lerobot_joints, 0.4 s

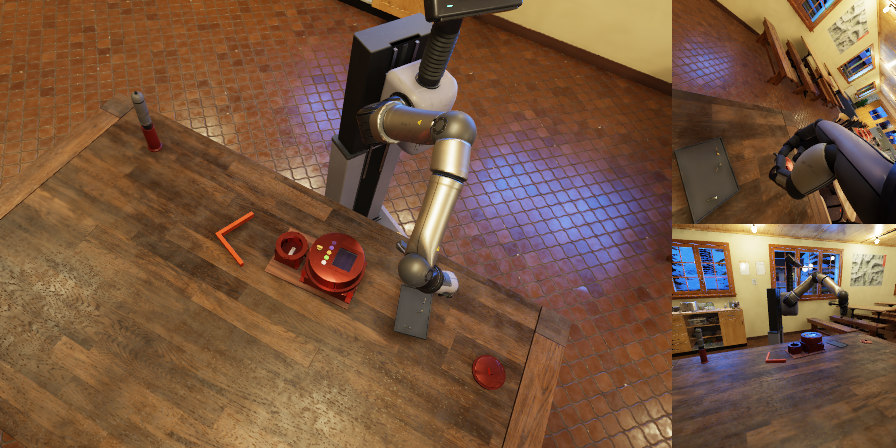R joints 133 -4 -40 92 -109 80 48, 491 -249 220, 1 3 -100, 38 92 4, 0, tips 15 34 90, 16 45 91, 6 37 56, -8 35 50. Torso joints 748. Base. Camera 652 -750 1168, -39 35 -85, 53 84 10
{"j1.pos": 133.2, "j2.pos": -3.6, "j3.pos": -40.2, "j4.pos": 92.2, "j5.pos": -108.7, "j6.pos": 79.7, "j7.pos": 48.0, "grip.pos": 0, "thumb_x.pos": 15.4, "thumb_y.pos": 34.3, "thumb_z.pos": 90.0, "index_x.pos": 15.8, "index_y.pos": 45.1, "index_z.pos": 91.1, "middle_x.pos": 5.8, "middle_y.pos": 37.4, "middle_z.pos": 55.7, "ring_x.pos": -8.2, "ring_y.pos": 34.9, "ring_z.pos": 50.3, "t1.pos": 748.2, "forward.pos": 0.0, "left.pos": 0.0, "turn_left.pos": 0.0}

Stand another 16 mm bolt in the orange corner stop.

{"j1.pos": 133.9, "j2.pos": -3.8, "j3.pos": -40.4, "j4.pos": 93.2, "j5.pos": -108.7, "j6.pos": 79.6, "j7.pos": 47.4, "grip.pos": 0, "thumb_x.pos": 15.7, "thumb_y.pos": 36.2, "thumb_z.pos": 89.3, "index_x.pos": 15.8, "index_y.pos": 42.3, "index_z.pos": 89.7, "middle_x.pos": 5.8, "middle_y.pos": 37.5, "middle_z.pos": 55.9, "ring_x.pos": -8.2, "ring_y.pos": 34.9, "ring_z.pos": 50.4, "t1.pos": 748.2, "forward.pos": -41.3, "left.pos": 3.2, "turn_left.pos": -2.7}
